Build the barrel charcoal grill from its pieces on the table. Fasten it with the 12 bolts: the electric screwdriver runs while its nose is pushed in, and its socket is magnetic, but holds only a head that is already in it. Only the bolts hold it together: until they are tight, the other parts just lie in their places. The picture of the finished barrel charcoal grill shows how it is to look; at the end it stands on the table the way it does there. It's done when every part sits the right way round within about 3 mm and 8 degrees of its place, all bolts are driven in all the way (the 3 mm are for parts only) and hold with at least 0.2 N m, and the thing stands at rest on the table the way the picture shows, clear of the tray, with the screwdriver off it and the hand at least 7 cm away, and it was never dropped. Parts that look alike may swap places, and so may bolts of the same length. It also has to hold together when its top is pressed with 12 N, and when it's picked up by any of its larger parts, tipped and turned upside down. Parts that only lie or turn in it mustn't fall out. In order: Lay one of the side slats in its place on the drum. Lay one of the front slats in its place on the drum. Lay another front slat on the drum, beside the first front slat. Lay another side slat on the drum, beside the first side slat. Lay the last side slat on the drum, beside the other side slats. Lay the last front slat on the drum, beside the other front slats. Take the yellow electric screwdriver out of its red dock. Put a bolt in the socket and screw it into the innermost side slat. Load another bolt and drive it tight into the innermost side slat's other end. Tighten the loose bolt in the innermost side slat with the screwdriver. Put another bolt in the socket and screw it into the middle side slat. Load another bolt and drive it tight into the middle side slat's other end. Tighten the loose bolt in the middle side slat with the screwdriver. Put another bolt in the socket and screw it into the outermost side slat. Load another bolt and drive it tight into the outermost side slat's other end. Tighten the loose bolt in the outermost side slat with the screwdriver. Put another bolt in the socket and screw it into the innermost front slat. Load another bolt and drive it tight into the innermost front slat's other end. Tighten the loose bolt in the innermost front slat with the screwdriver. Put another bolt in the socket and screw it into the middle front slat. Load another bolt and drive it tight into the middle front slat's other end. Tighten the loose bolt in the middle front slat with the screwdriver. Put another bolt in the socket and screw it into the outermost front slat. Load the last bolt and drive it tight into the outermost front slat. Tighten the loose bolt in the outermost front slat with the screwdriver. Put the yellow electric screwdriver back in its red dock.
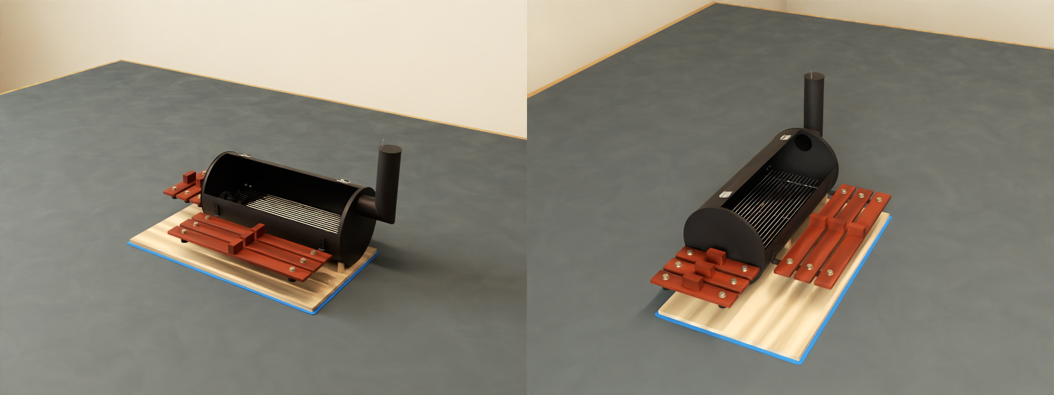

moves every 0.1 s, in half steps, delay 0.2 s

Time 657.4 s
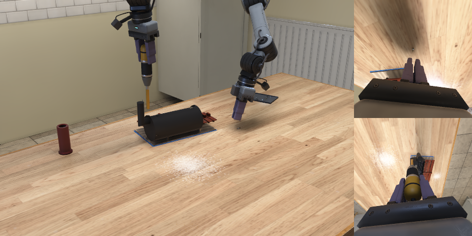C523 R476587578510599508431501572036e409481583 L556655613475597492527499404008e579552686

L500516500500500500500
L501508498
hold
hold
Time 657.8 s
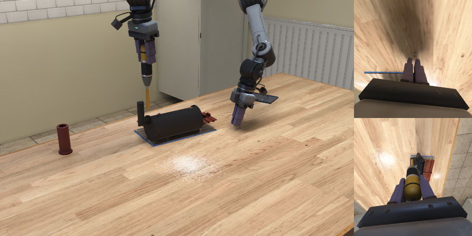C523 R476587578510599508431501572036e409481583 L556660613475597493530500405008e577551683

hold
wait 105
L498504499
L499510497
L499510497
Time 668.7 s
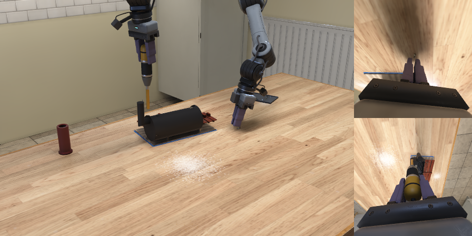C523 R476587578510599508431501572036e409481583 L556660613476597493530500405008e577551683

L499508497
L501510498
L501508498
L499506497
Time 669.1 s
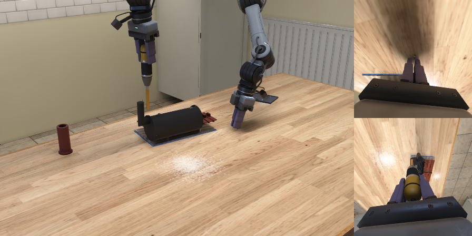C523 R476587578510599508431501572036e409481583 L556663613475597493530500405008e575550680

hold
L498502499
L498502499500500500492
hold
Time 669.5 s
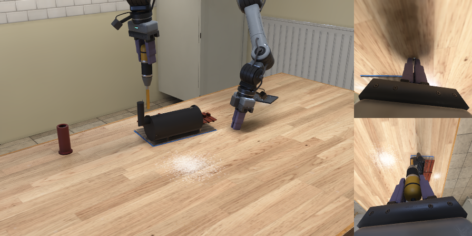C523 R476587578510599508431501572036e409481583 L556664613476597493530500405008e575550679

hold
hold
hold
hold
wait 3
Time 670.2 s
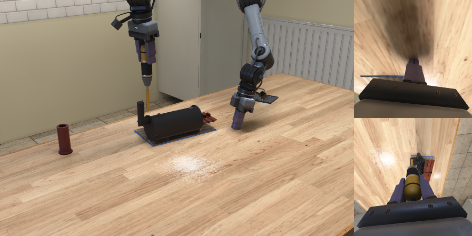C523 R476587578510599508431501572036e409481583 L556664613476597493530500405001e574550679

hold
hold
hold
hold
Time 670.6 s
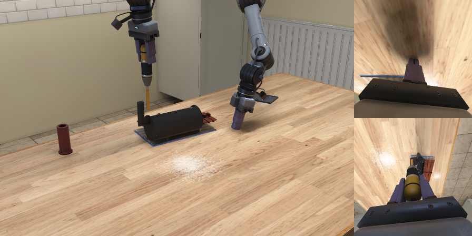C523 R476587578510599508431501572036e409481583 L556664613476597493530500405002e575550679

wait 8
L498490499
L500472500
L500452500
L502436501
L500438500
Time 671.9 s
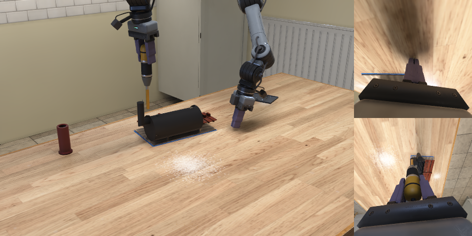C523 R476587578510599508431501572036e409481583 L556659613476597493530500405002e578552685

L500450500
L500470500
L501488498
hold
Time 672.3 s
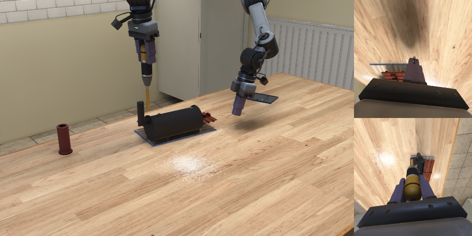C523 R476587578510599508431501572036e409481583 L556647613476597492530500405002e581553690

hold
hold
hold
hold
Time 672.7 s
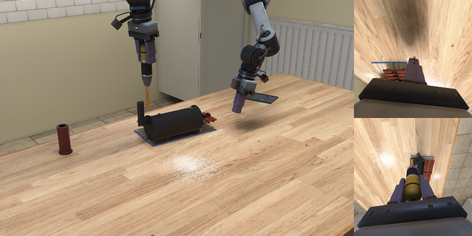C523 R476587578510599508431501572036e409481583 L556646613476597493530500405002e581553690

B497503506
B490510521
B483517538
B478522549
B477523548
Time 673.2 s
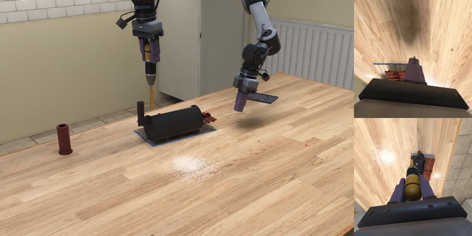C523 R488587583509599509425501566036e417481583 L564646625476597491537500407002e583553700

B482518537
B491509520
hold
hold
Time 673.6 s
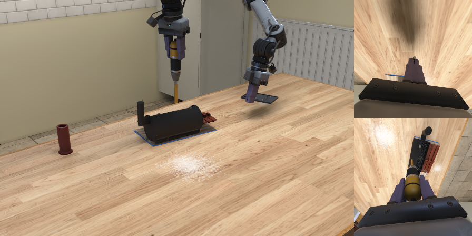C523 R501588593508599510419501559036e434481585 L574647641477597488546500411002e585553721

hold
hold
hold
hold
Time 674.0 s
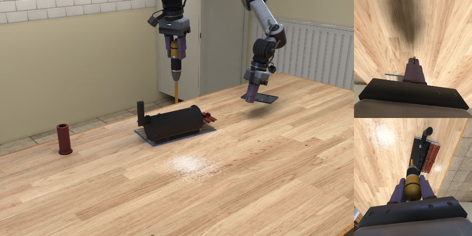C523 R500587592508599509419501559036e433481585 L573646640477597489546500411002e585553720

hold
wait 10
L501500498498502499500
L502504490492512499500
L504506484483524495500
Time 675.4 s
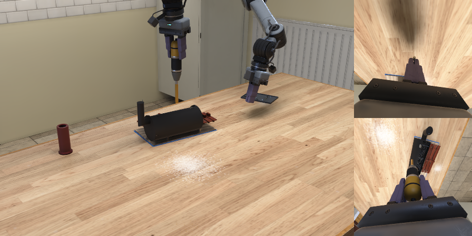C523 R500587592508599509419501559036e433481585 L573646639477597488545500411002e585553720

L505504483475534492500
L501504486469540490500
L503504486468542489500
L503502486468542488500
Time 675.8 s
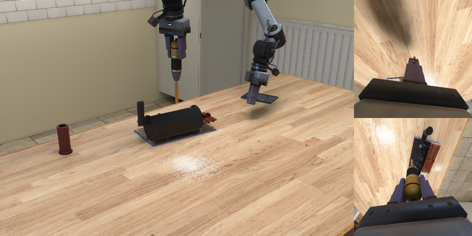C523 R501587592508599509419501559036e433481585 L574647636479595477522482404002e588552723

L504502484468542483500
L501502486466542482500
L503502488467540481500
L503500488469538479500
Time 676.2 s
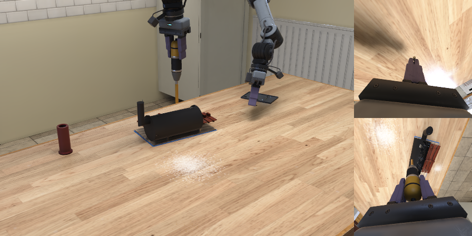C523 R500587592508599509419501559036e433481585 L574648633480589459483456412002e593551728

L501500487470538478500
L503500486469538475500
L503500488467538474500
L504500489468536472500
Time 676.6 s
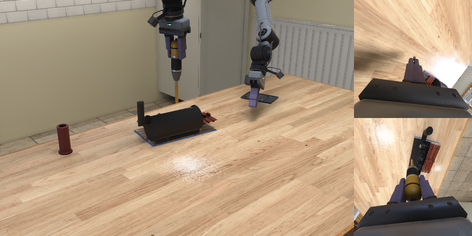C523 R500587592508599509419501559036e433481585 L575648631481583447454445430002e596550732

L503500488469534470500
L503500486469532470500
L503500488469532469500
L503500488470530467500
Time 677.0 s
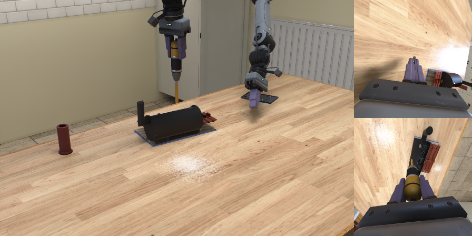C523 R500587592508599509419501559036e433481585 L575648628482572433427445460002e597550733

L503500488469530464500
L503500488470528462500
L501498487470526462500
L501498487470524462500
